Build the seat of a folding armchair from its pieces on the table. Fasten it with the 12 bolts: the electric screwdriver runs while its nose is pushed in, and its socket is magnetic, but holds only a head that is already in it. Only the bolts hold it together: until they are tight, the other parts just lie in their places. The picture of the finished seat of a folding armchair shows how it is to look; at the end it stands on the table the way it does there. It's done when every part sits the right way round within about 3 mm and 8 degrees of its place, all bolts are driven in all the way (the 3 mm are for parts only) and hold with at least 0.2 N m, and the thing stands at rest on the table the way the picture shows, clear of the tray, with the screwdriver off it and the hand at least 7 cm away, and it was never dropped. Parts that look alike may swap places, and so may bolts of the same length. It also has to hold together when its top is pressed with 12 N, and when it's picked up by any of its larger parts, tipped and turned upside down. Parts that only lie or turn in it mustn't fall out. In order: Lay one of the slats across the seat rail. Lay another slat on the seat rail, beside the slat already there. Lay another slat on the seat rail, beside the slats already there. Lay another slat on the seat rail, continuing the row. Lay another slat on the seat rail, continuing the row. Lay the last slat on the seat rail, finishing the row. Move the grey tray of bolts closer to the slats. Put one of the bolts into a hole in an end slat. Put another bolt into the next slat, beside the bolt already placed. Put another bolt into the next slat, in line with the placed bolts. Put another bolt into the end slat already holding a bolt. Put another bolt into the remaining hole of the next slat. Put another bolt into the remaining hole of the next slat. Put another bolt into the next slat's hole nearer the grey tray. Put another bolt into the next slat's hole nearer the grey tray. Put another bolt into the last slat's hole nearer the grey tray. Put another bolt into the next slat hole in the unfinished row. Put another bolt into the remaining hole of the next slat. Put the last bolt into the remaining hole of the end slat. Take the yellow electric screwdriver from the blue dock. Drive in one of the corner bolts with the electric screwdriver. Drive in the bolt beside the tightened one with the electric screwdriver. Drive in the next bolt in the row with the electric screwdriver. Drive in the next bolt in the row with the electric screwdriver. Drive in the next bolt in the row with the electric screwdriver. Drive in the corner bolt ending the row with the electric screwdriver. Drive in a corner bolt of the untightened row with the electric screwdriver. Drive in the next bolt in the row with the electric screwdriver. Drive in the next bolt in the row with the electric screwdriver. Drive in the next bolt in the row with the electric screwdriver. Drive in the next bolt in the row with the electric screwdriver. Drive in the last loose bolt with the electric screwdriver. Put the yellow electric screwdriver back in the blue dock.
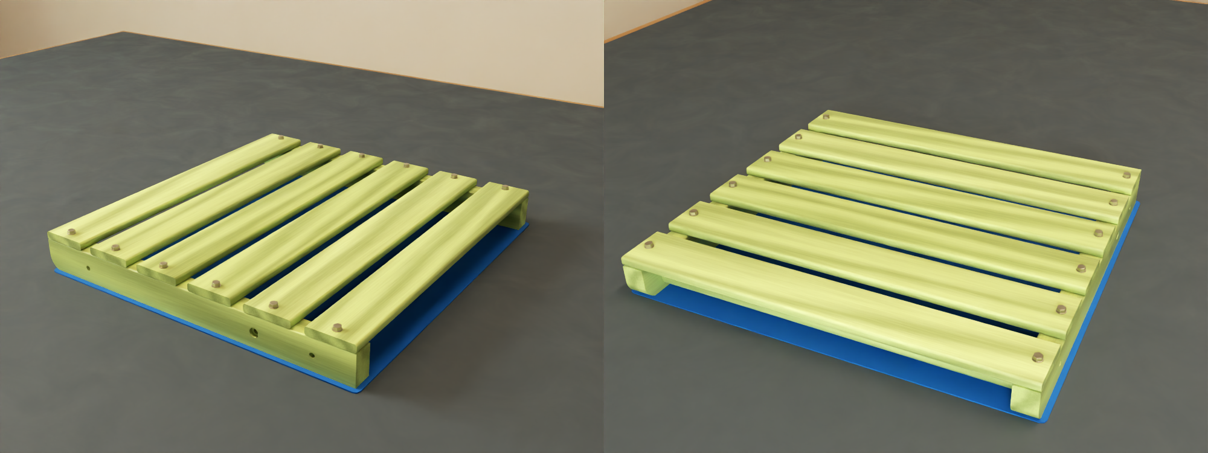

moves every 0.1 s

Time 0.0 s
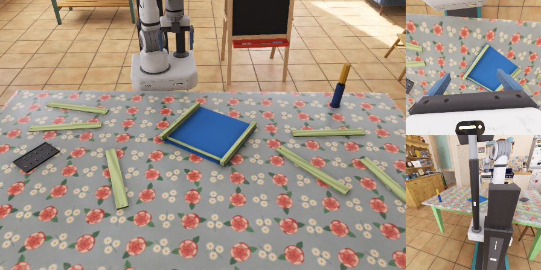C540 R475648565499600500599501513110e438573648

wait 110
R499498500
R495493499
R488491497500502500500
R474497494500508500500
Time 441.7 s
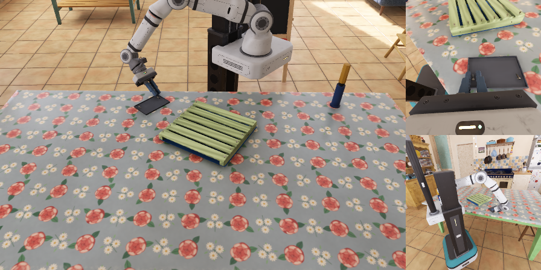C540 R446721594559562449435500424012e474615631

hold
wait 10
R501502500500504500500
R501504500500508499500
R501504501500509499500
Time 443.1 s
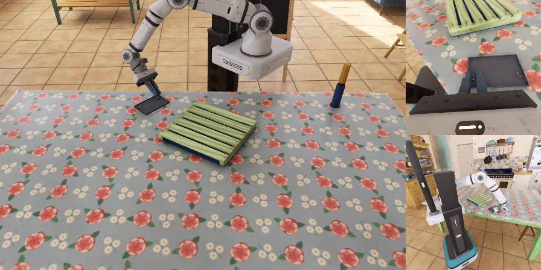C540 R447722594557562446431500428012e474615632

R500503501
R500502500
R500503500
R500503500
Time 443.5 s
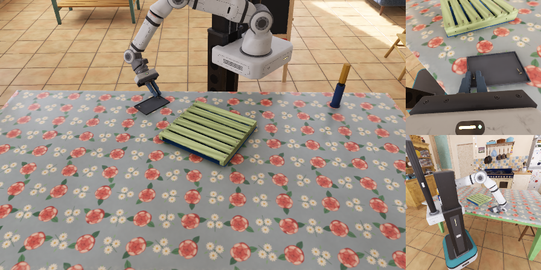C540 R447723594555562443428500431012e474615633

R500503501
R500503500
R500503500
R500500500
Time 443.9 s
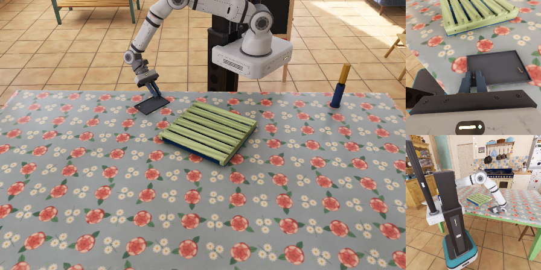C540 R447724595555562443428500431012e473616633

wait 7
R500499499
hold
R498499497
R497500497
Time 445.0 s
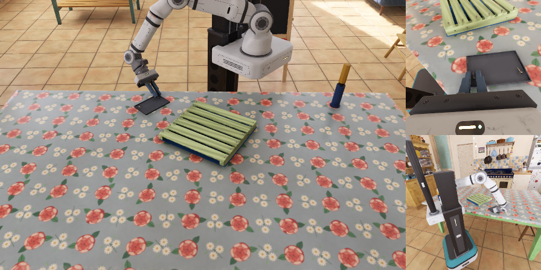C540 R446723594555562443428500431012e473615633

R497500497
R498500498500501500500
R498500499
hold
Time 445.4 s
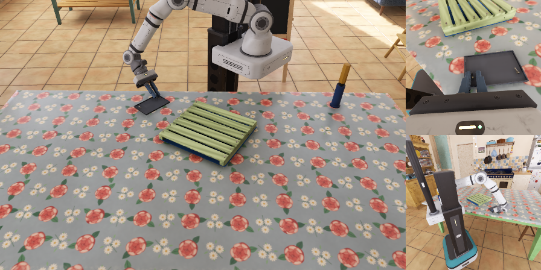C540 R445723593554562443427500431012e473616632

R499501500
R500499499
R501497500
R502495501
